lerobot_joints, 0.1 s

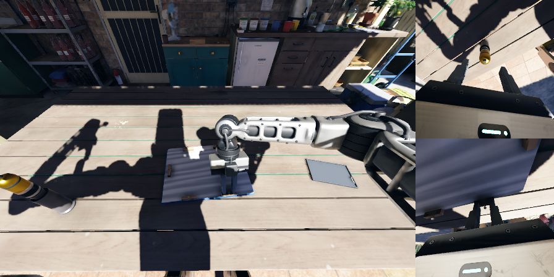R joints 73 23 -95 97 -82 91 68, 310 -64 36, -45 -7 -89, 12 -99 2, 21. L joints 124 105 -98 120 -85 115 -27, 257 460 241, -1 0 -100, -69 -72 0, 68. Torso joints 367. Base. Head 1 47. Camera 120 1 480, 68 1 -73, 2 -100 0
{"right_j1.pos": 72.9, "right_j2.pos": 22.9, "right_j3.pos": -95.4, "right_j4.pos": 96.9, "right_j5.pos": -82.2, "right_j6.pos": 91.4, "right_j7.pos": 67.9, "right_grip.pos": 19, "left_j1.pos": 123.8, "left_j2.pos": 105.0, "left_j3.pos": -98.5, "left_j4.pos": 119.8, "left_j5.pos": -85.2, "left_j6.pos": 115.3, "left_j7.pos": -27.0, "left_grip.pos": 62, "t1.pos": 367.4, "forward.pos": 0.0, "left.pos": 0.0, "turn_left.pos": 0.0, "pan.pos": 0.9, "tilt.pos": 47.0}

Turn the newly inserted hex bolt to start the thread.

{"right_j1.pos": 75.7, "right_j2.pos": 27.5, "right_j3.pos": -97.8, "right_j4.pos": 113.8, "right_j5.pos": -97.4, "right_j6.pos": 84.4, "right_j7.pos": 78.5, "right_grip.pos": 19, "left_j1.pos": 123.8, "left_j2.pos": 105.0, "left_j3.pos": -98.5, "left_j4.pos": 119.8, "left_j5.pos": -85.2, "left_j6.pos": 115.3, "left_j7.pos": -27.0, "left_grip.pos": 62, "t1.pos": 367.3, "forward.pos": 0.0, "left.pos": 0.0, "turn_left.pos": 0.0, "pan.pos": 0.9, "tilt.pos": 46.9}
